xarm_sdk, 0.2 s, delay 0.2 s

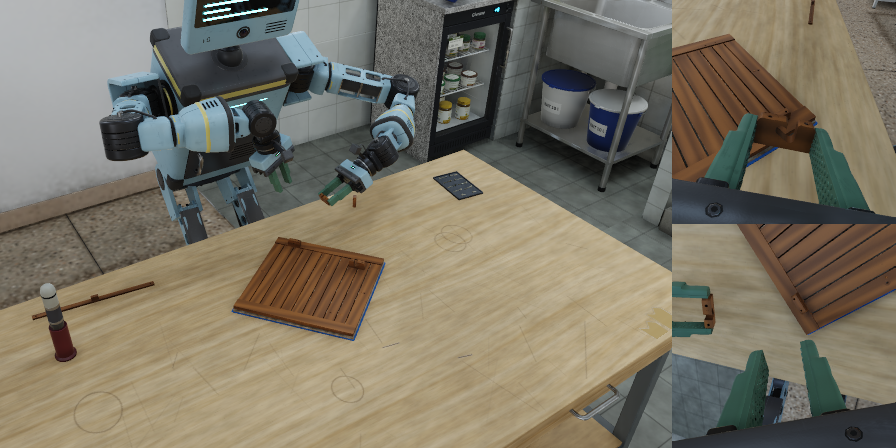R 444 -29 236, 0 30 -96, 29 -91 -28, 28. L 438 118 139, -1 -90 -43, -99 7 -13, 43. Base. Camera 1732 -776 1143, -67 48 -57, 57 82 3
right.set_servo_cartesian([444.3, -29.0, 236.3, -163.6, -5.1, 16.2])
right.set_gripper_position(213)
left.set_servo_cartesian([438.1, 118.2, 138.8, -163.0, -63.0, -109.3])
left.set_gripper_position(331)
base.move(0.0, 0.0, 0.0)

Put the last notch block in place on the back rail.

right.set_servo_cartesian([443.5, -1.9, 242.4, -179.0, -0.1, 0.9])
left.set_servo_cartesian([444.2, 26.9, 162.5, -159.9, -85.9, -110.3])
left.set_gripper_position(254)
base.move(-0.1, 0.0, 0.0)
